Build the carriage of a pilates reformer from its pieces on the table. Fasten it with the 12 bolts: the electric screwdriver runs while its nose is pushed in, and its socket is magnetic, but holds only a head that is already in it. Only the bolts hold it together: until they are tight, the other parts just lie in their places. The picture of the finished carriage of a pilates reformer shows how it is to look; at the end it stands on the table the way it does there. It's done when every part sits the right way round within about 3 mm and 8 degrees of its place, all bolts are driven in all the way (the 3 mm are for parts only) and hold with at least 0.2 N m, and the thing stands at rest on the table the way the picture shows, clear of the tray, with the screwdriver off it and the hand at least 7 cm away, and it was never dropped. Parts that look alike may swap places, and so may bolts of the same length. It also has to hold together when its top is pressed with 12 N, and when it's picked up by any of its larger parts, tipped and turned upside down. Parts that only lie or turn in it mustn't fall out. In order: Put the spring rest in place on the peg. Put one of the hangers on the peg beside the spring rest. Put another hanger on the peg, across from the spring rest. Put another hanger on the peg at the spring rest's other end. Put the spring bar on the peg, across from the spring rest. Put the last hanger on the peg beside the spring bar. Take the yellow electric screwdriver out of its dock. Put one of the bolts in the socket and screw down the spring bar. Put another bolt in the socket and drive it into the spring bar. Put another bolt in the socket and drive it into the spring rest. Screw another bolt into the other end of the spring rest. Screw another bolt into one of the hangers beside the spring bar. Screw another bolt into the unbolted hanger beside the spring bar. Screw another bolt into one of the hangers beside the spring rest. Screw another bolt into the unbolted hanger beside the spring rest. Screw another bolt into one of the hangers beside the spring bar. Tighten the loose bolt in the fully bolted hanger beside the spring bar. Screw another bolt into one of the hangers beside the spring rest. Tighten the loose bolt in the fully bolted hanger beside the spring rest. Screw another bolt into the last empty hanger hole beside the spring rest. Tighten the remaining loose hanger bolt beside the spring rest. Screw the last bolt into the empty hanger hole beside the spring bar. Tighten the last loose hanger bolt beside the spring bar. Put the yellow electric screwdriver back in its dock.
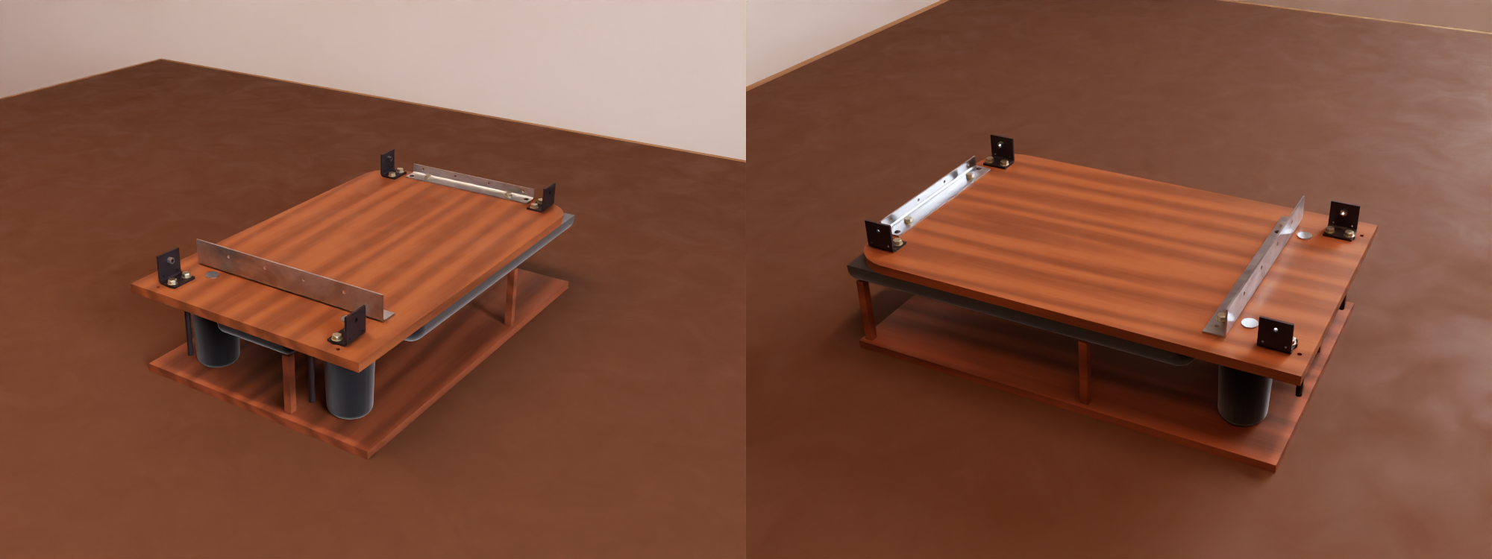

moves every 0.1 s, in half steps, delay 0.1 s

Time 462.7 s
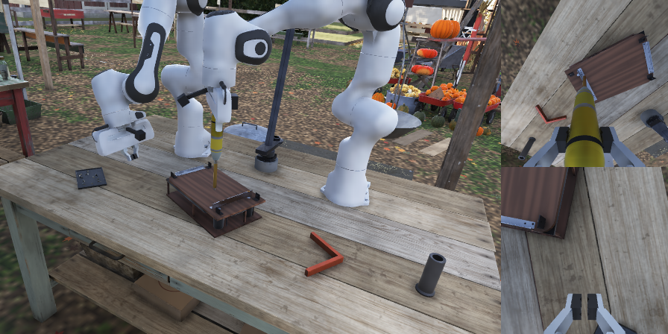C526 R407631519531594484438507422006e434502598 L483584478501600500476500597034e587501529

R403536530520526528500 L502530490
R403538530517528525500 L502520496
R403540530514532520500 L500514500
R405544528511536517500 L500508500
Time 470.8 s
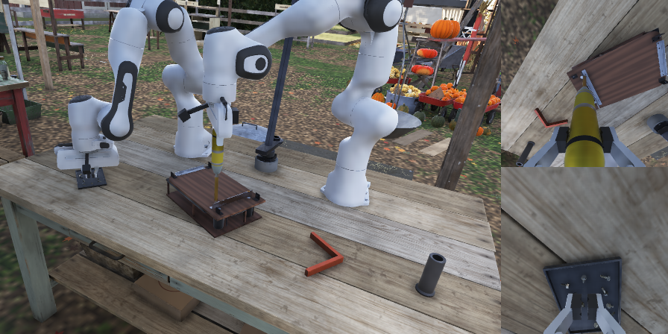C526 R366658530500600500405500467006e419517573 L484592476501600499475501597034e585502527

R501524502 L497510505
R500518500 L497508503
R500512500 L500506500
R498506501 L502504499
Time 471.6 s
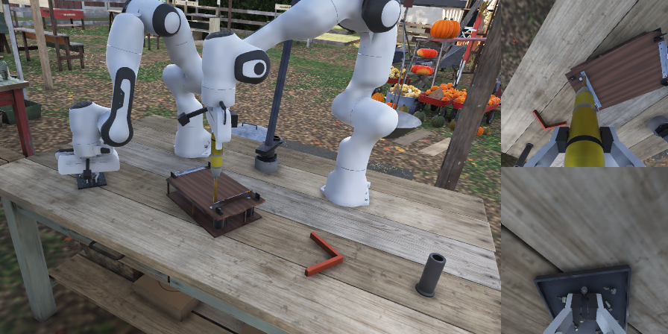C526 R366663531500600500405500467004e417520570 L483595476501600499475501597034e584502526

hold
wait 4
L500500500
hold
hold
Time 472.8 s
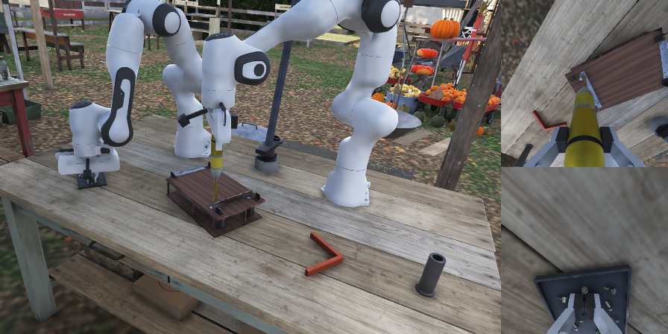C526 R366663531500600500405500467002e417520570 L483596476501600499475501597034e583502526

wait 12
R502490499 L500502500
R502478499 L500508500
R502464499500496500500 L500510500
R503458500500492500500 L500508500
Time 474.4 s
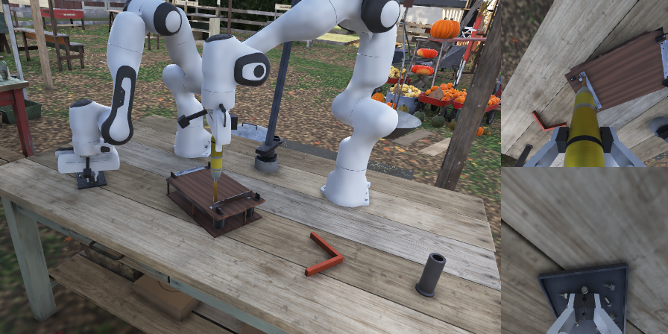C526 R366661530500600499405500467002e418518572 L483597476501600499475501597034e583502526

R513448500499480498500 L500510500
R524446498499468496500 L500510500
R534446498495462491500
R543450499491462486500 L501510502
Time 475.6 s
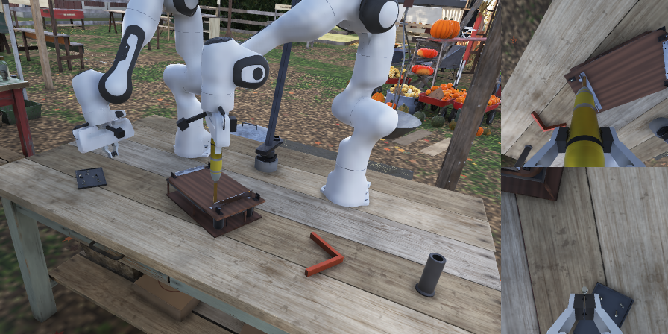C526 R390634529537591481441507419002e428503598 L483598476502600499475501597034e582503525

R554476490469488458500
R552478488470492457500
R551480490469494455500
R550480488468496454500
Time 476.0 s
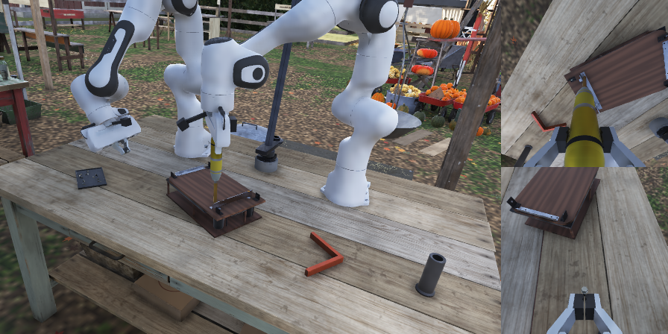C526 R402629528563571468451504413002e427503599 L483598476502600500475501597034e582503525

R548482489469498453500
R546486491471498451500
R545486489471498451500
R543488486474500452500
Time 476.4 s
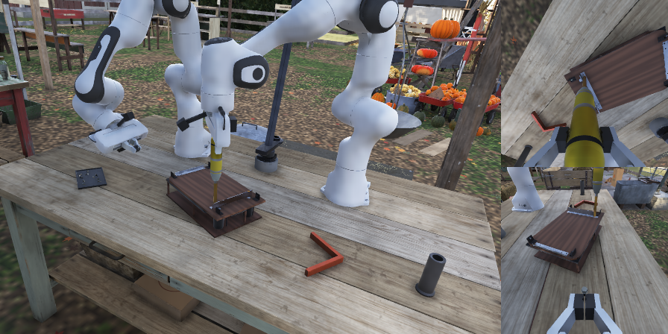C526 R414625525584535458455500411002e419508591 L483598476502600499475501597034e582503525

R537490485478502456500
R530494486482502465500
R524496488488500476500e481524467
R518500491494500487500
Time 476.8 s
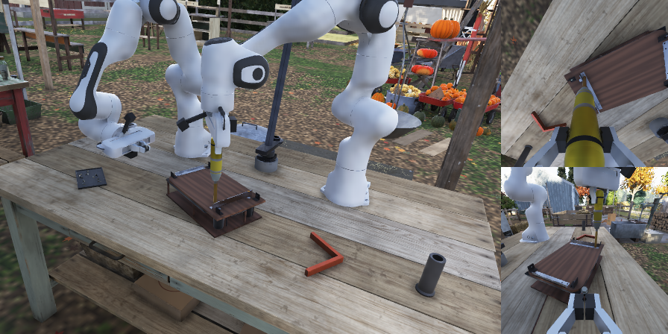C526 R421623523589507455455499411002e413513584 L483598476502600499475501597034e582503525

hold
R503500497499500498500
hold
hold
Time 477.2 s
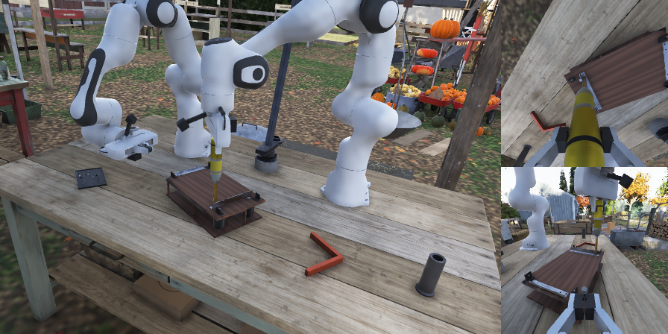C526 R423623522589500455455500411002e412515581 L483598476502600500475501597034e582503525

hold
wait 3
L501502502500496503500
L501498502500490503500
hold
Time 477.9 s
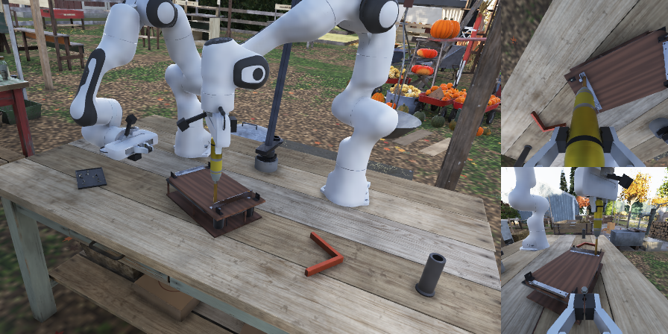C526 R423623522589500455455500411002e412515581 L483598476501600499473501596034e582502526

hold
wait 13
L500500500
L498490501
L500480503
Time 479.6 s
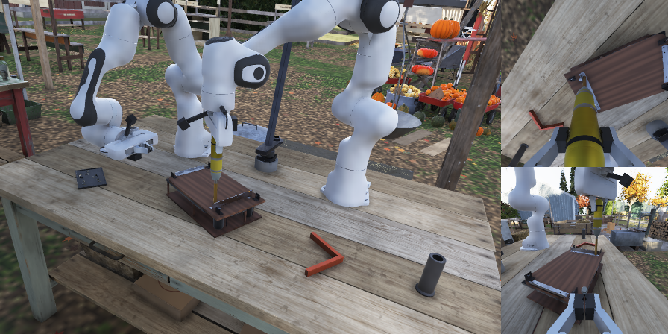C526 R423623522589500455455500411002e412515581 L483598476501600499471501596034e583502526

L498478501
L500488500
hold
hold
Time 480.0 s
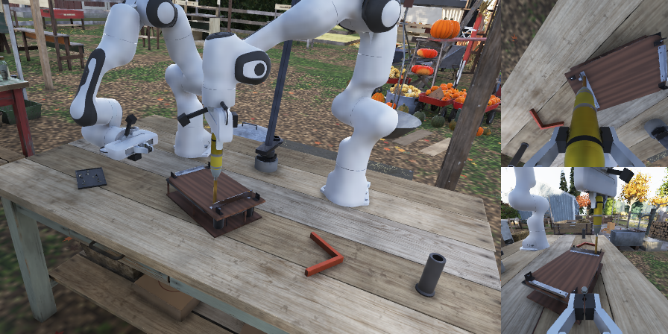C526 R423623522589500455455500411002e412515581 L483595476501600499471501596034e584502526

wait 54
R503498497 L500496500
R515492493 L500490500
R531484488 L500480500
R552476476 L500468500
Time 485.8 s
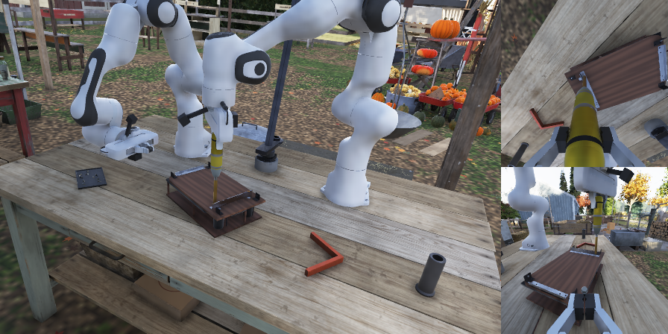C526 R425622521589500455455500411002e414513582 L483594476501600499471501596034e584502527

R572474465 L500458500
R589480454 L499448498
R596488450 L497442503
R596498450 L493436513
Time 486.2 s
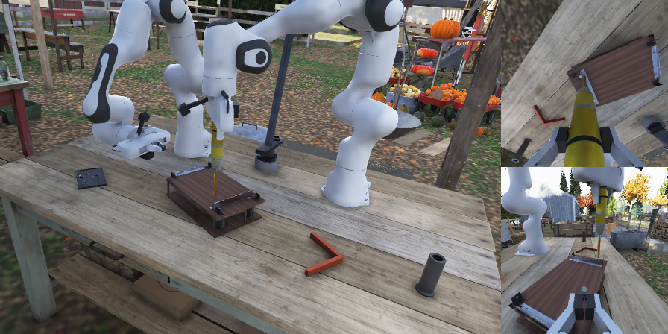C526 R439617514589500455455500411002e420510583 L483587476501600499471501596034e586501528

R589508454 L487436526499502498500
R578516460 L481444541499504498500
R568520463 L478456549500504500500
R558524466 L477466552500504500500
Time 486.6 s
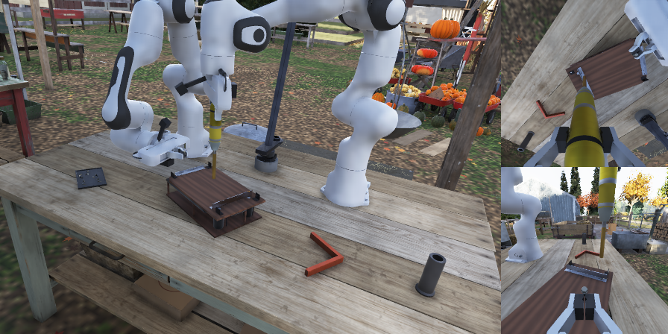C526 R458618504589500455455500411002e426511579 L481574481501600499472501596034e588501530

R551524471 L481474549502504499500
R545516476 L482480545502504499500
R541506477 L485486535
R533502481 L490494526500502500500
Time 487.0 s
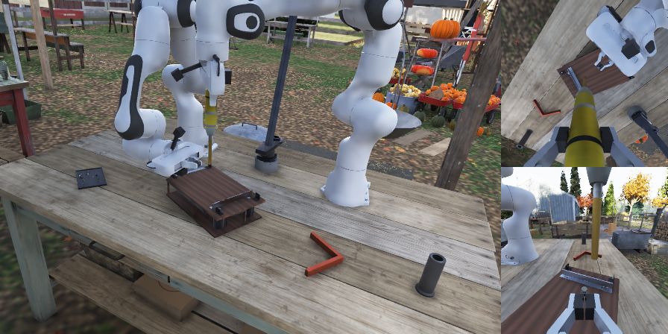C526 R470623498589500455455500411002e429515572 L476568492501600499475501597034e588501532

R526500487 L494496518
R512500493
R506500498
L500498500
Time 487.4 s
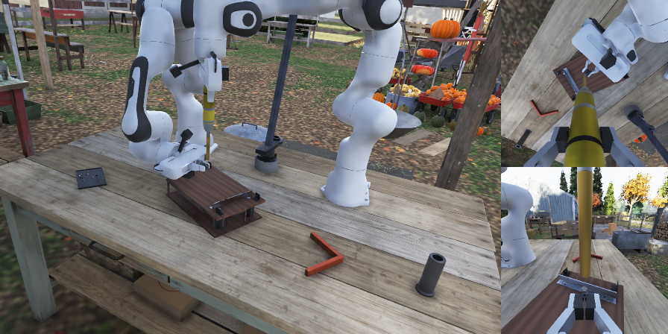C526 R475623495589500455455500411002e431515572 L475568496501600499475501597034e588501532

R500500500
hold
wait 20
R502496499500500500509
R505486496
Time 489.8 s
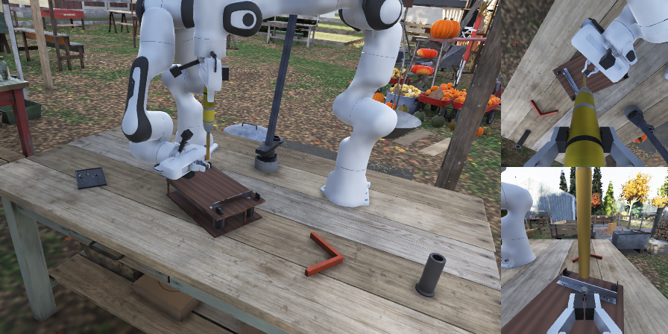C526 R475623495589500455455500411002e431515572 L475568496501600499475501597034e588501532

R507480497
R506484498500500500509
R502492499500500500509
R500492500500500500509
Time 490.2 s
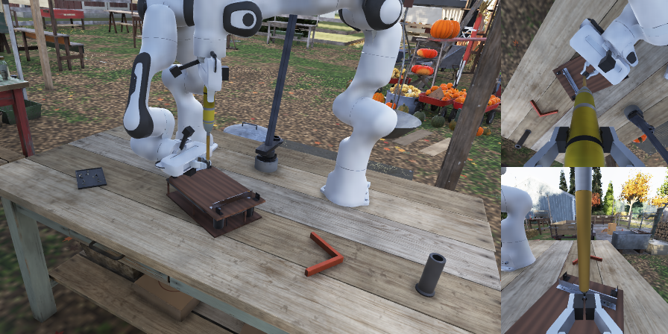C526 R476620495589500455455500411002e432513574 L475568496501600499475501597034e588501532

R500492500
R500492500499500498509
R500494500
R500496500500500500509
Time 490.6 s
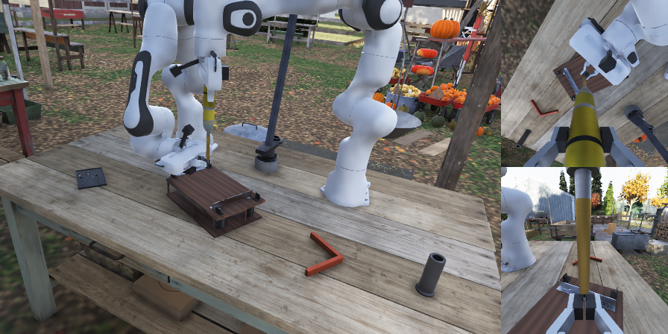C526 R476618495589500454454500411003e432512575 L475567496501600499475501597034e588501532

L500502500
hold
hold
hold
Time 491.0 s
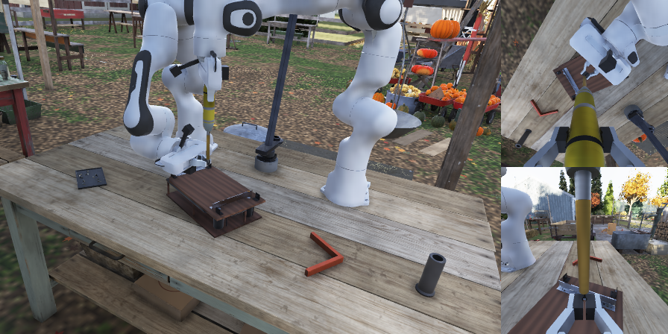C526 R476618495589500454454500411003e432512575 L475567496502600499475501597034e588501532

R500498500499500498490
R498502501
R496504501
hold
R498500501
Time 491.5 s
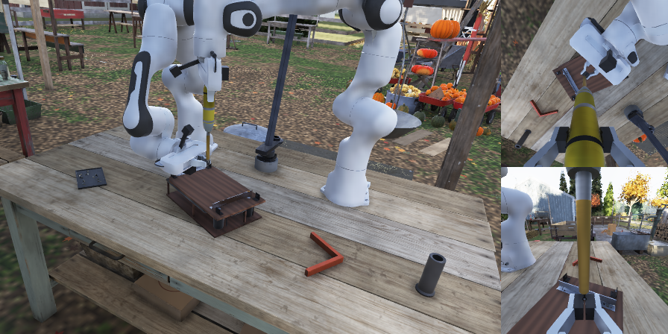C526 R475619495589499455455500411002e432513574 L475568496501600499475501597034e588501532

R498498501
R498494501
R500492500
R500490500 L500500500500500500500
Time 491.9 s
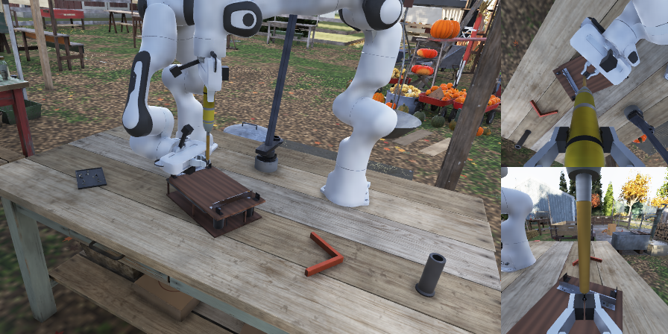C526 R475618495589500454454500411002e432512575 L475567496501600499475501597034e588501532

R500488500
R500488500
hold
hold
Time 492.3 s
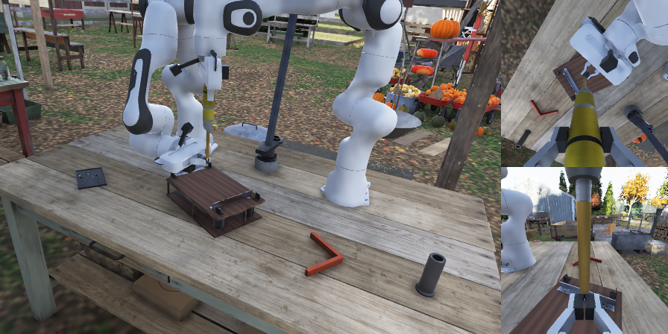C526 R475617495589500454454500411002e432512576 L475567496501600500475501597033e588501532

hold
hold
R502500499
R502502499
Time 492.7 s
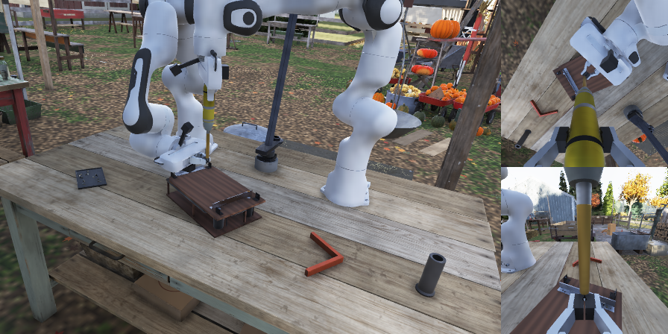C526 R475617495589500454454500411002e432511576 L475567496501600499475501597034e588501532

hold
hold
R500498500
hold
hold
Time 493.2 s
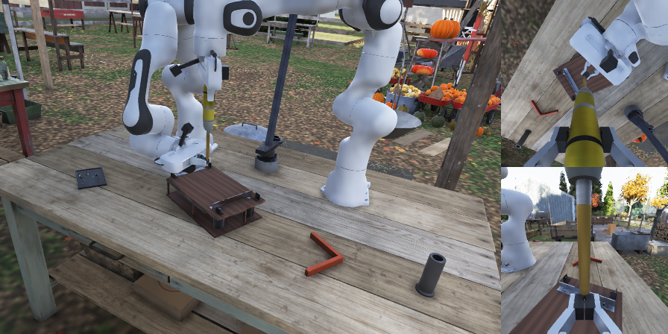C526 R475617495589500454454500411001e432512576 L475567496501600499475501597034e588501532

hold
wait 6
R500500500
R500502500500500500514
R500502500500500500508
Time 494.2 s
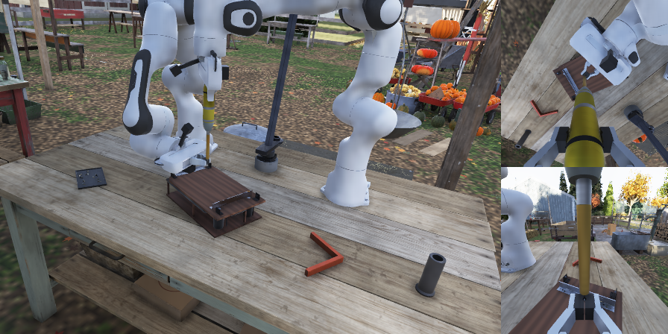C526 R475618495589500454454500411001e432512575 L475567496501600499475501597034e588501532

hold
hold
hold
hold
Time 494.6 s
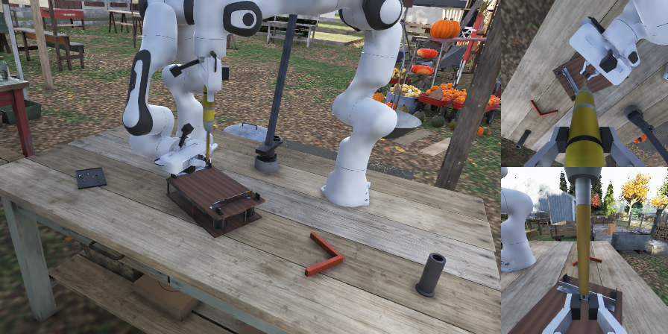C526 R475618495589500454454500411008e432512575 L475567496501600499475501597034e588501532

R497498503
R488500507
R479502512
R470508514
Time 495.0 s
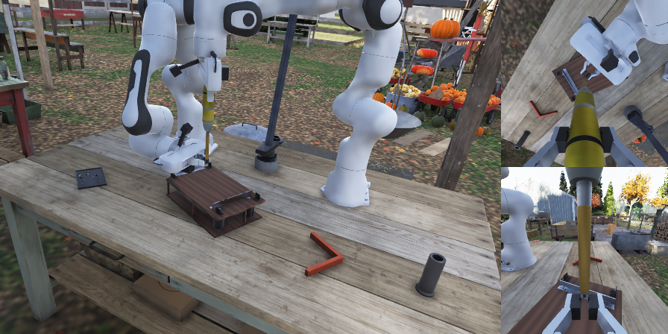C526 R474618496589500455455500411008e432512576 L475567496500600500475500597034e588501532

R472510513
hold
R498502501 L500496500
hold
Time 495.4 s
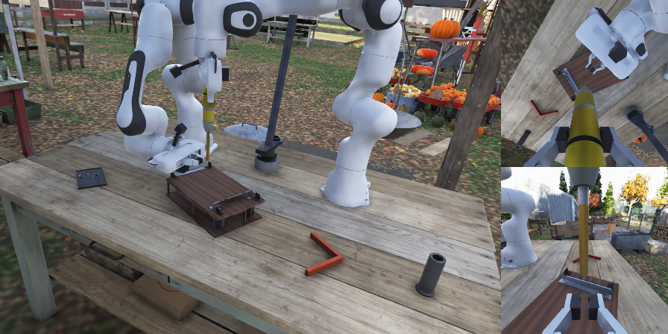C526 R470619498589500454454500411008e430512576 L475568496501600499475501597034e588501532

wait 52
R493500503501500502500
R480500511503500507500
R464502519508500519500
R446506526513498536500
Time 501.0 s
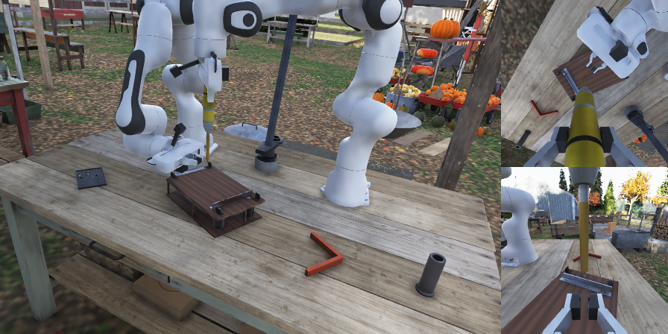C526 R468619499589502454454500411008e430512577 L475568496501600499475501597034e588501532

R430512528516498549500 L504500502
R419514527514496558500 L511504501
R413516526511492561500 L521508501
R409516525506488562500 L531514500
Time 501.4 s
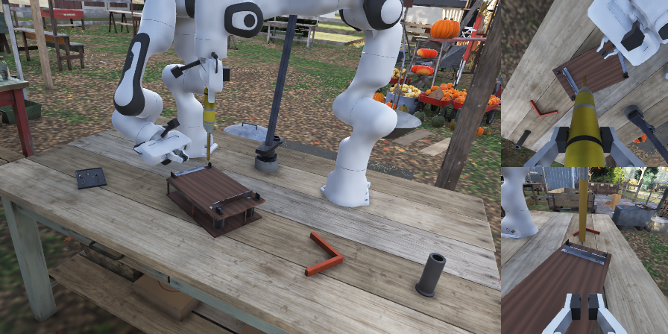C526 R454622504584534457457494410008e434505589 L476568496501600499475501597034e589500533

R410518522502482563500 L540518501e535496505
R414518521498476561500 L550524501
R414520521494470559500 L558526499
R414518521491464556500 L564526500
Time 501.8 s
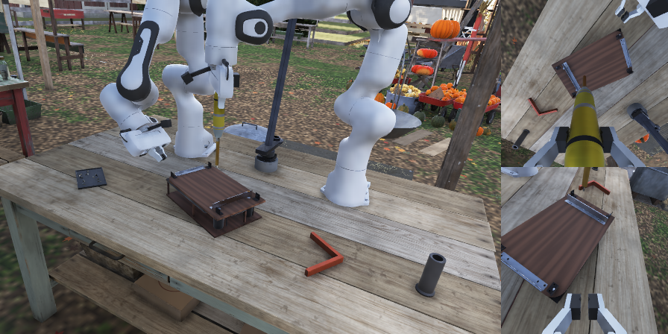C526 R435625509566567467474479406008e436502597 L484573496501600499475501597034e596499534

R415518520490458552500 L567528500
R420518519491452549500 L565530501
R423520519491448546500 L560534501
R425520519488444543500 L552538501
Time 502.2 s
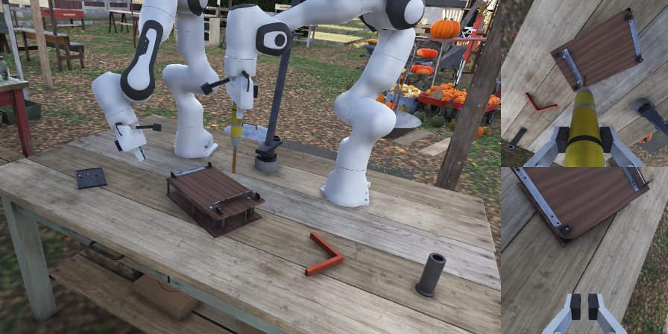C526 R415629514543588479519469407008e434502597 L499580496501600499475501597034e609499539

R427518518490438539500 L541538500
R430518515491434536500 L527536501
R432518514492432532500 L514532501
R434520517493430529500 L506526501
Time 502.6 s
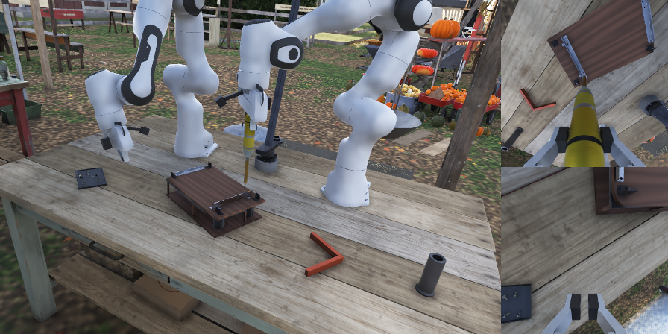C526 R402632517527595486561472426008e432503596 L507587497501600499475501597034e612500540

R437520518493426526500 L502516499
R439520516495424522500
R440520515496422521500 L500500500
R444520514497422518500
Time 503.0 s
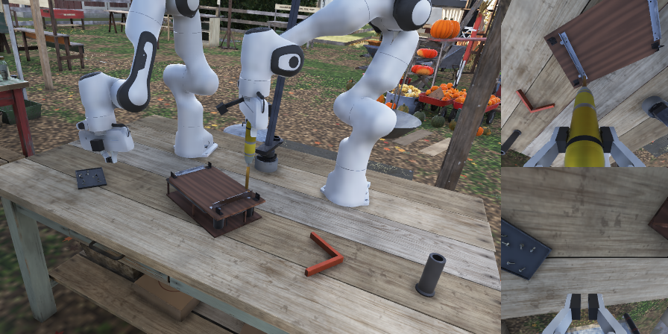C526 R388636520515599493594484470008e428505592 L507592497501600499475501597034e611500539

R450522512499420514500
R451522509499420514500
R454522509499418511500
R459522510499418508500
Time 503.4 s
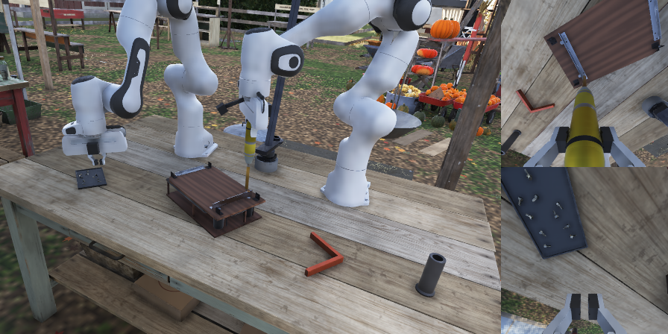C526 R376641523505600497593496537008e422508588 L507592497501600499475501597034e611500539

R461524509499416508500
R465524508501416507500
R468526508501414504500
R469528507500414503500
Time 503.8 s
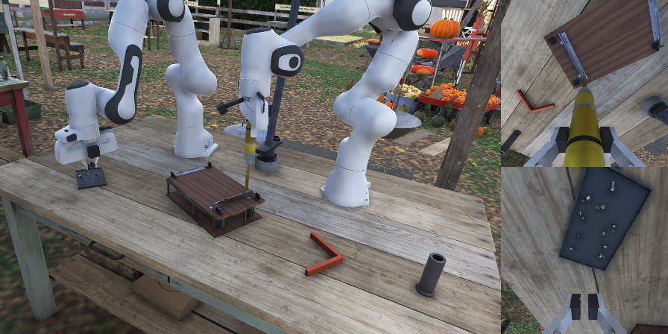C526 R369646524501600499560500580008e417510586 L507592497501600499475501597034e611500539

R475530507500418503500
R484532503498424501500
R490534500500444500500
R497540500500474500500
